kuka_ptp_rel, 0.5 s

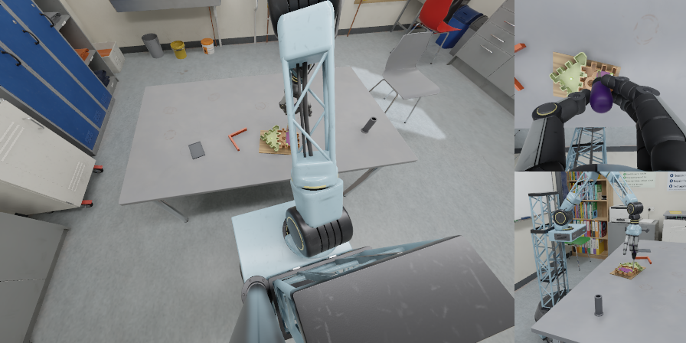R joints -4 36 -29 104 22 46 65, 680 -197 201, -1 -1 -100, -17 -99 1, 26, tips 0 -25 175, 30 10 177, 0 25 177, -30 95 176. Torso joints 503. Base. Camera 3 186 877, 47 -13 -88, -26 -96 0

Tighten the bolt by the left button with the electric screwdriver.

GRIP(11.8)
